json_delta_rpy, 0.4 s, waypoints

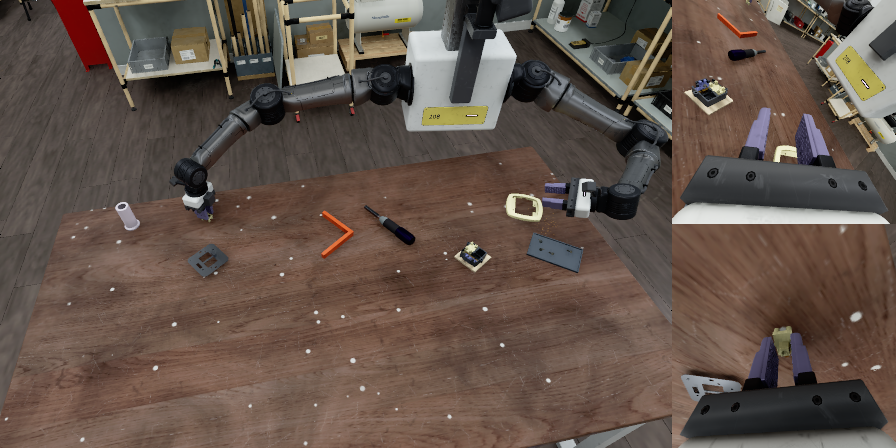R 319 -829 792, 0 -1 -100, -94 35 -1, 19. L 443 197 961, -43 -87 -26, -88 32 36, 34. Base. Camera 1288 -386 1824, -66 -1 -75, 1 100 -2

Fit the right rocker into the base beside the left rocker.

{"right": {"position": {"x": -0.1, "y": -0.1, "z": 0.1}, "grip": 0.00}, "left": {"rotation": {"roll": 0.1, "pitch": 0.0, "yaw": 0.0}}, "base": {"forward": 0.2, "left": 0.0, "turn_left": 0.0}}
